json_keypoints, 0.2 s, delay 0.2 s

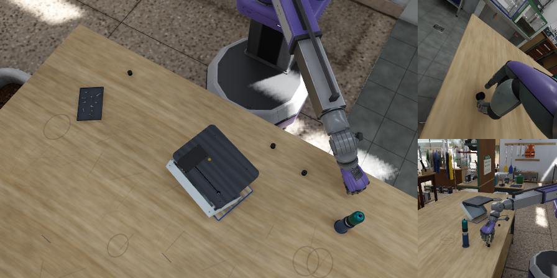R 580 619 32, 0 0 -100, 34 94 0, 14, tips 15 25 122, 15 70 123, 6 36 87, -8 32 78, -18 32 70. Base. Camera 1144 405 1300, -33 -22 -92, -52 85 -2
{"arm": {"points": [580.3, 619.6, 152.2, 574.3, 603.4, 32.3, 585.6, 635.0, 32.1], "thumb": [15.1, 24.8, 121.9], "index": [15.0, 70.2, 123.1], "middle": [6.3, 36.4, 86.6], "ring": [-8.5, 31.6, 78.2], "little": [-18.2, 32.2, 70.5]}, "base": [0.0, 0.0, 0.000]}

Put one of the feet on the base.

{"arm": {"points": [581.7, 618.2, 138.1, 575.8, 601.9, 18.2, 587.0, 633.6, 18.0], "thumb": [15.2, 24.6, 122.4], "index": [15.2, 70.4, 123.1], "middle": [6.3, 36.4, 86.7], "ring": [-8.5, 31.8, 77.5], "little": [-17.8, 32.4, 70.2]}, "base": [-0.1, -0.1, 0.000]}
